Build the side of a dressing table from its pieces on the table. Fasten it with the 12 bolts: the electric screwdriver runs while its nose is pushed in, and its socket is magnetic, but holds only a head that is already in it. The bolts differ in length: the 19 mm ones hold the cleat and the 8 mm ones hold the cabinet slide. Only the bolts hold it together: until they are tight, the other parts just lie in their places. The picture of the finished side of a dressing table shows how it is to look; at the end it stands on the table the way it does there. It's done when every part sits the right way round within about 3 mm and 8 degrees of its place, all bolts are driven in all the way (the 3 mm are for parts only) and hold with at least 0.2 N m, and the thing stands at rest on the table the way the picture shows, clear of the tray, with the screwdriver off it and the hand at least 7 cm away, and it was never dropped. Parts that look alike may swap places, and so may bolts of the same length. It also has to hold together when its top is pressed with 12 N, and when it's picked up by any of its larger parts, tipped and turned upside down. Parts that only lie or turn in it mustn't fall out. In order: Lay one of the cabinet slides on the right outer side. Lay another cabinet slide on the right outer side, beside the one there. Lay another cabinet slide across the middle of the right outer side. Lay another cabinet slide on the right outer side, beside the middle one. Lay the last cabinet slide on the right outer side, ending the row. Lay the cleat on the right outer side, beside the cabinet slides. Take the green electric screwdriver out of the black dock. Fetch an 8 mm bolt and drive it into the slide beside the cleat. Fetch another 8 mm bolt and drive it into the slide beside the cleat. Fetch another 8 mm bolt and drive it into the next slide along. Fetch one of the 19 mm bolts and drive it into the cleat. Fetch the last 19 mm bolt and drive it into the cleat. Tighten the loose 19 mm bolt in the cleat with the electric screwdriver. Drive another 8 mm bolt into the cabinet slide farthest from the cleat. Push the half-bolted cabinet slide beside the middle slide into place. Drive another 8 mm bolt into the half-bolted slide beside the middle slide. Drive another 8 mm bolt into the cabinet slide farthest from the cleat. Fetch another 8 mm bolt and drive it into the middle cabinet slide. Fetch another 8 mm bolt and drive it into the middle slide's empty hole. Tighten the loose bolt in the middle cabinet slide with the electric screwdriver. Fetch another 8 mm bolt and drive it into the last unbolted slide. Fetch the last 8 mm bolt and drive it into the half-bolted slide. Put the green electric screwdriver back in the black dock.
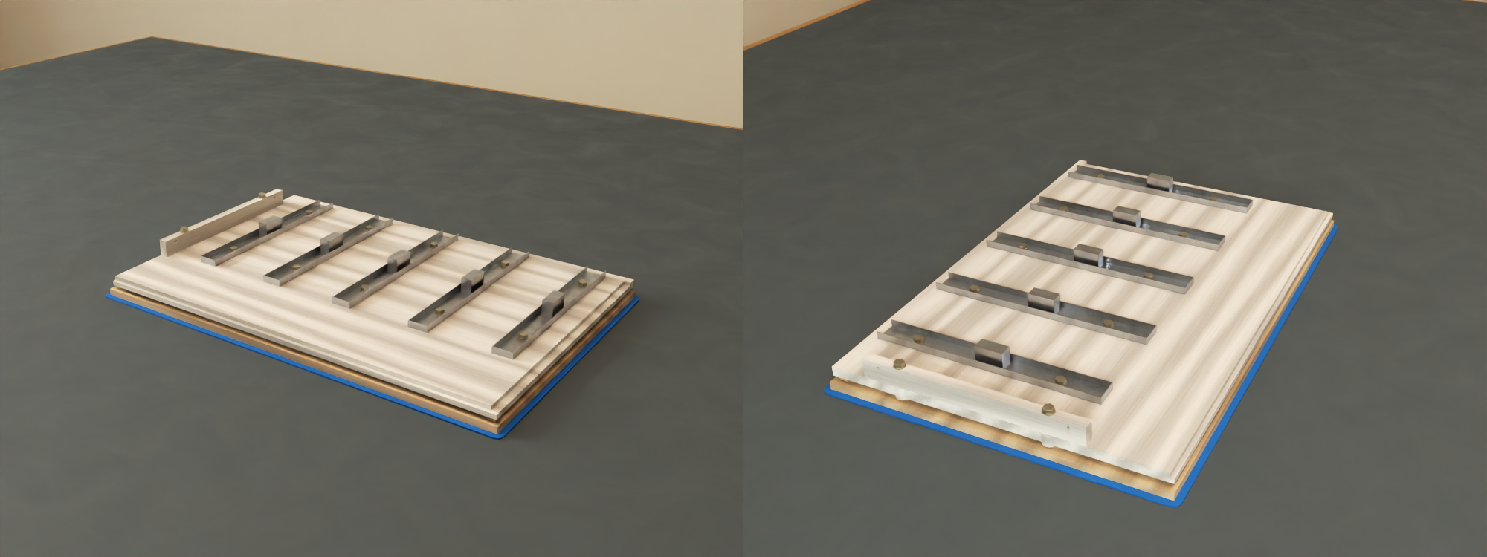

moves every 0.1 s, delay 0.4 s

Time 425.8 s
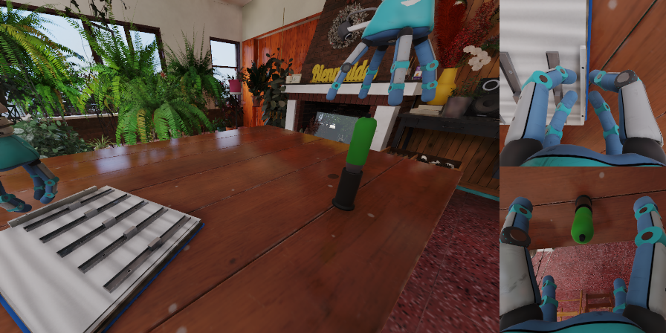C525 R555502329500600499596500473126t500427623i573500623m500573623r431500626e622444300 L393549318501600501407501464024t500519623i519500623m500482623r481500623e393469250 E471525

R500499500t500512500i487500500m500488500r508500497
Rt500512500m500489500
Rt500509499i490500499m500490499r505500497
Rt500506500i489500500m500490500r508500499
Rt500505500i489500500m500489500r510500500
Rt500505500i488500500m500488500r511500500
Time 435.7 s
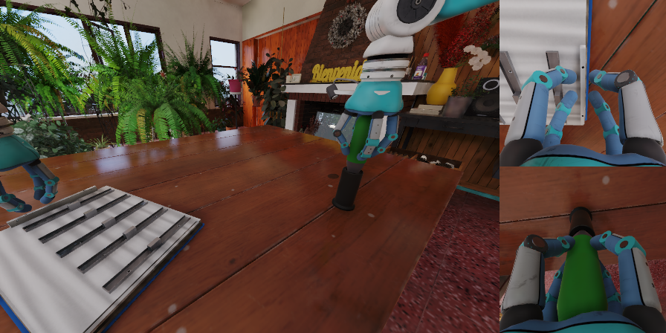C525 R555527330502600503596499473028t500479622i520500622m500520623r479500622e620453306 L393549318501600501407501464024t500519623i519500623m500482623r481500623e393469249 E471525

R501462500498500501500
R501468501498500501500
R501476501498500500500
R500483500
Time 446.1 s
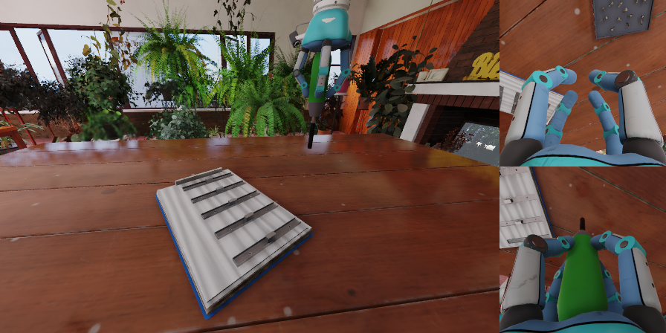C525 R536500341500600500597500474028t500479622i520500622m500520623r479500622e603449315 L400500289501600501407501463024t500519623i519500623m500482623r481500623e384435218 E471525

Ri461503468r539503470
Ri461503468r539503470 L501497497
R499497499i461503468r539503470 L500498497
R498497500500499500500i461503468r539503470 L499499498
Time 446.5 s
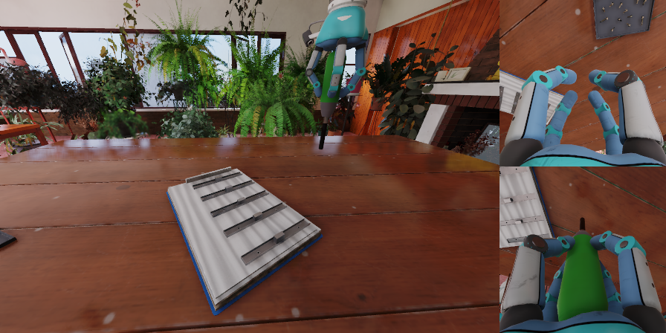C526 R545501342500600500594500467028t500479622i520500622m500520623r479500622e610450311 L405501300501600501405501470024t500519623i519500623m500482623r481500623e384436230 E475525

R499497500i461503468r539503470
R499497499i461503468r539503470 L499498498
Ri461503468r539503470
Ri461503468r539503470 L500499499
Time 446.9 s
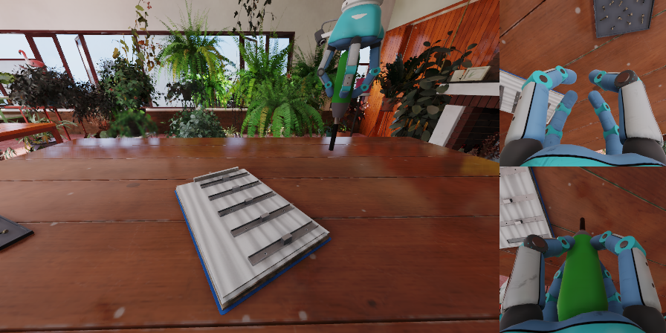C525 R550503337500600500593500464028t500479622i520500622m500520623r479500622e614453304 L408503299501600501404501472024t500519623i519500623m500482623r481500623e386439230 E476525

Ri461503468r539503470
Ri461503468r539503470 Lt500503501i504500502m500497501r496500502
Ri461503468r539503470 Lt500516504i517500504m500484504r483500504
Ri461503468r539503470 Lt500535505i551500501m500465505r448500500
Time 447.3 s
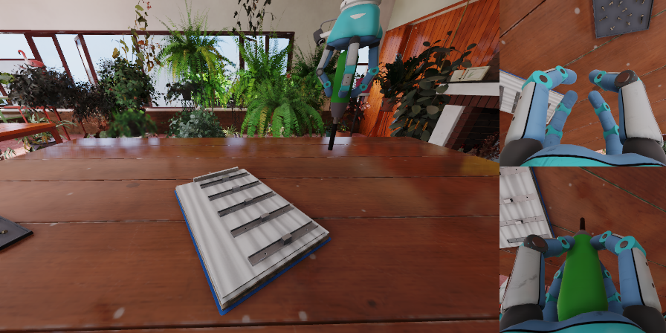C525 R549503337500600500594500465028t500479622i520500622m500520623r479500622e614453304 L408503299501600501404501472024t500519623i519500623m500482623r481500623e385439230 E476525

Ri461503468r539503470 Lt500544500i568500488m500454500r432500487
Ri461503468r539503470 Lt500537496i557500482m500461496r443500482
Ri461503468r539503470 Lt500522495
Ri461503468r539503470 Li513500490r486500490
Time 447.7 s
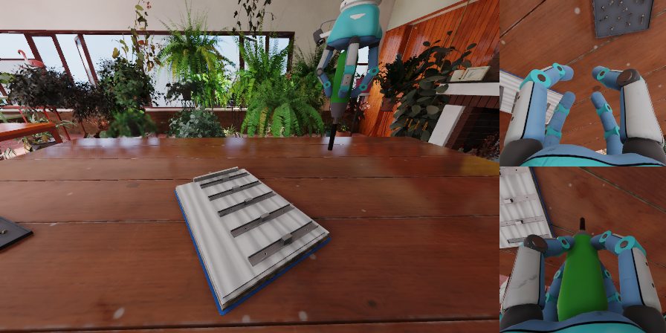C525 R549503337500600500594500465028t500479622i520500622m500520623r479500622e614453304 L408504299501600501404501472042t500529626i529500626m500473626r471500626e385439230 E476525

Ri461503468r539503470 Li506500495r494500495
Ri461503468r539503470 Lt500500499m500498499
Ri461503468r539503470
Ri461503468r539503470
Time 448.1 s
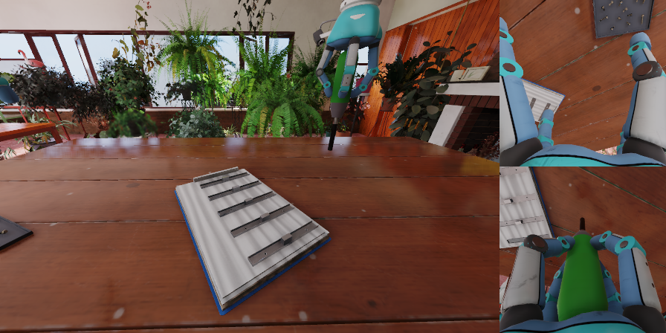C525 R549503337500600500594500465028t500479622i520500622m500520623r479500622e614453304 L408504299501600501404501472126t500572624i592500612m500430624r408500612e385439230 E476525

Ri461503468r539503470 Lm500501500
Ri461503468r539503470 L498499499500506500500t500491500m500509500
Ri461503468r539503470 L495502499500515500500t500487500m500512500
Ri461503468r539503470 L491505499500525500500t500488500m500511500
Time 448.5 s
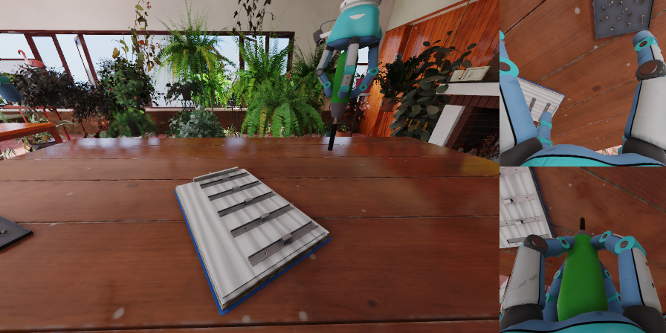C525 R549503337500600500594500465028t500479622i520500622m500520623r479500622e614453304 L408504299501600501404501472126t500572623i596500609m500428623r404500609e385439230 E476525

Ri461503468r539503470 L488508499501536501500t500492500m500510500
Ri461503468r539503470 L486510499501542501500t500494500m500511500
Ri461503468r539503470 L485510498500545500500t500495500m500511500
Ri461503468r539503470 L485510498500546500500t500495500m500511500
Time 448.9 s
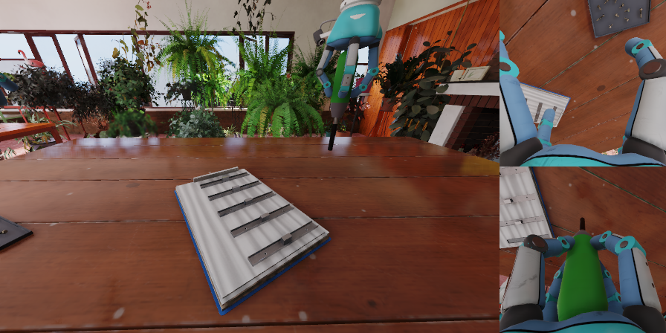C525 R549503337500600500594500465028t500479622i520500622m500520623r479500622e614453304 L406505299501600501401501488111t500562623i596500609m500438624r404500609e385440230 E476525

Ri461503468r539503470 L485511499501546501500t500494500m500511498
Ri461503468r539503470 L485512499501547501500t500493500m500511494e495509498
Ri461503468r539503470 L485511498500547501500t500492500m500512491
Ri461503468m500457461r539503470 L485511498500547501500t500492498m500512490
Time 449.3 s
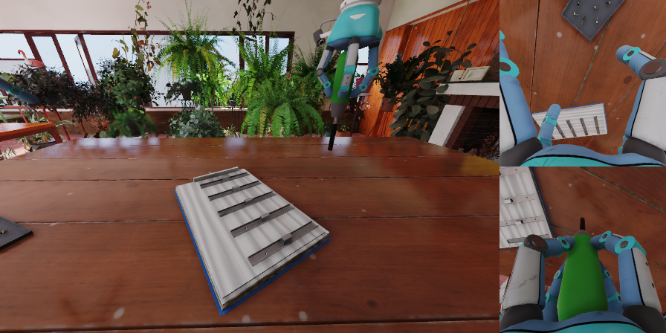C525 R549503337500600500594500465028t500479622i520500622m500520623r479500622e614453304 L400510299501600500413501550091t500554623i596500609m500450624r404500609e381445229 E476525

Ri461503468r539503470 L485511498500547500500t500493496m500511493
Ri461503468r539503470 L485511498500547500500t500491493m500511496
Ri461503468r539503470 L485510499500546500500t500488490m500510499
Ri461503468r539503470 L485511499500546501500t500488492m500513500
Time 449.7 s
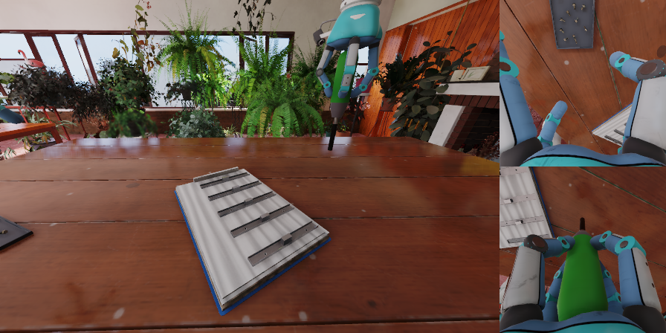C525 R549503337500600500594500465028t500479622i520500622m500520623r479500622e614453304 L394516298500600500467500594067t500545623i596500609m500465617r404500609e379450228 E476525

Ri461503468r539503470 L486511500501546500500t500491495m500512500
Ri461503468r539503470 L487510499501543500500t500494498m500506499
Ri461503468r539503470 L488508499500537500500t500495499m500505499e499505500
Ri461503468r539503470 L491505499500529500500t500496500
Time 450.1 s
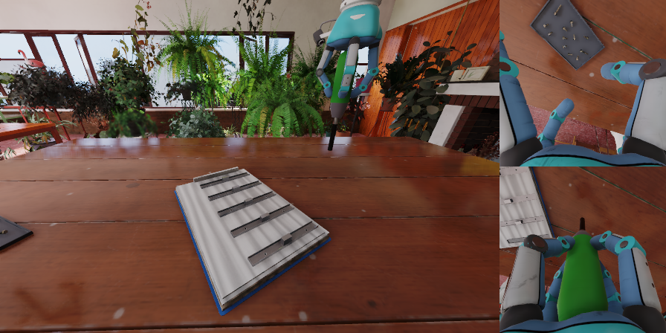C525 R549503337500600500594500465028t500479622i520500622m500520623r479500622e614453304 L387522298500600500536500593041t500532614i596500609m500478612r404500609e376456227 E476525

Ri461503468r539503470 L494504499500521500500t500493500
Ri461503468r539503470 L496502499500512501500t500495500
Ri461503468r539503470 L499499499t500494497i499500501m500509494r502500502
Ri461503468r539503470 L501498499500501500500t500488492i497500503m500519485r504500504
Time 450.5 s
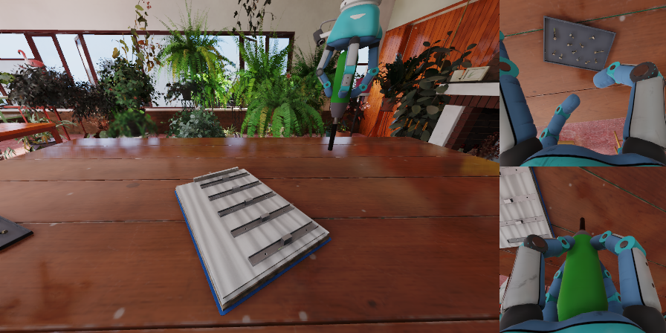C525 R549503337500600500594500465028t500479622i520500622m500520623r479500622e614453304 L381526298500600500583500556024t500524611i596500609m500487611r404500609e375460227 E476525

Ri461503468r539503470 Lt500483487i494500505m500524476r505500504
Ri461503468r539503470 L500498499t500487491i493500505m500516485r506500505
Ri461503468r539503470 Lt500501505i503500497m500488509r497500497
Ri461503468r539503470
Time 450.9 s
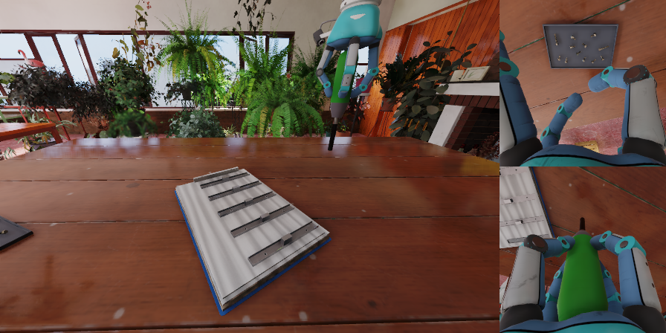C525 R549503337500600500594500465028t500479622i520500622m500520623r479500622e614453304 L380528298499600500590501543011t500516609i596500609m500492608r404500609e375461227 E476525

Ri461503469r539503471 Lt500502505r497500497
Ri461503469r539503471 Lr498500498
Ri461503469r539503471 Lr498500498
Ri461503468r539503470 Lr498500498
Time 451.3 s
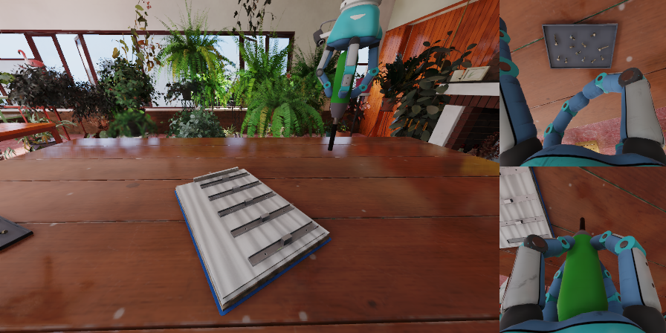C525 R549503337500600500594500465028t500479622i520500622m500520623r479500622e614453304 L380528298500600499591500543000t500510608i592500612m500497606r408500612e375461227 E476525

Ri461503468r539503470 Lr498500498
Ri461503468r539503470
Ri461503468r539503470
Ri461503468r539503470 Lr496500497
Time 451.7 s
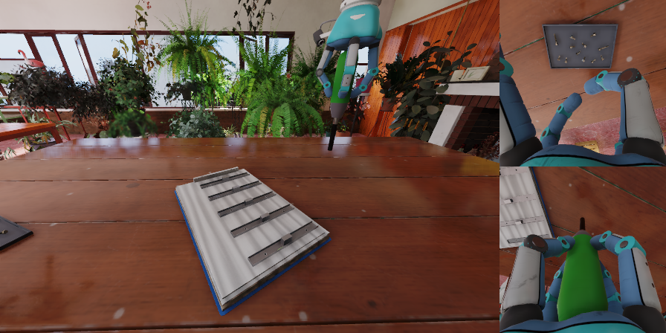C525 R549503337500600500594500465028t500479622i520500622m500520623r479500622e614453304 L380528298500600499590500543010t500512611i596500608m500489611r409500613e375461227 E476525

Ri461503468r539503470
Ri461503468r539503470
Ri461503468r539503470 Lr497500497
Ri461503468r539503470 Lr497500497
